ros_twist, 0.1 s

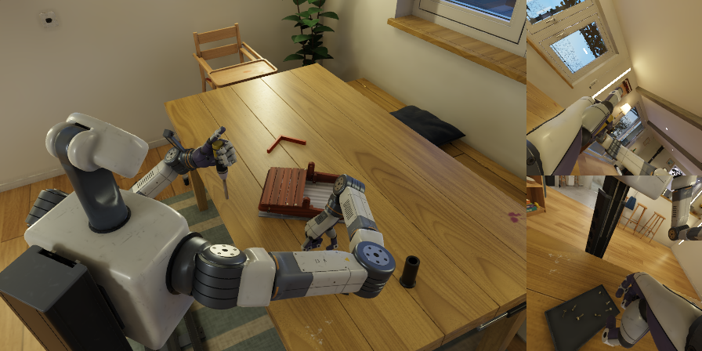R 465 -293 75, -16 -13 -98, -66 75 1, 21, tips 16 22 107, 17 72 107, 6 44 74, -10 40 66, -21 39 60. L 427 -14 396, -62 -74 24, -78 56 -29, 0, tips 68 -94 80, 22 -49 87, 5 -44 82, -11 -42 79, -29 -46 75. Base. Camera -293 -539 1037, 68 38 -63, 43 -90 -7

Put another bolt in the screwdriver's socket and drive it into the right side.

right_twist: {linear: {x: 0.002, y: -0.005, z: -0.040}, angular: {x: 0.00, y: 0.00, z: 0.00}}
right_gripper: {position: 0.021}
right_thumb: {thumb_x: 0.000, thumb_y: 0.000, thumb_z: 0.000}
right_index: {index_x: 0.000, index_y: 0.000, index_z: 0.000}
right_middle: {middle_x: 0.000, middle_y: 0.000, middle_z: 0.000}
right_ring: {ring_x: 0.000, ring_y: 0.000, ring_z: 0.000}
right_little: {little_x: 0.000, little_y: 0.000, little_z: 0.000}
left_twist: {linear: {x: -0.039, y: -0.230, z: 0.015}, angular: {x: -0.03, y: 0.01, z: -0.15}}
left_gripper: {position: 0.000}
left_thumb: {thumb_x: 0.000, thumb_y: 0.000, thumb_z: 0.000}
left_index: {index_x: 0.000, index_y: 0.000, index_z: 0.000}
left_middle: {middle_x: 0.000, middle_y: 0.000, middle_z: 0.000}
left_ring: {ring_x: 0.000, ring_y: 0.000, ring_z: 0.000}
left_little: {little_x: 0.000, little_y: 0.000, little_z: 0.000}
cmd_vel: {linear: {x: 0.000, y: 0.000}, angular: {z: 0.00}}
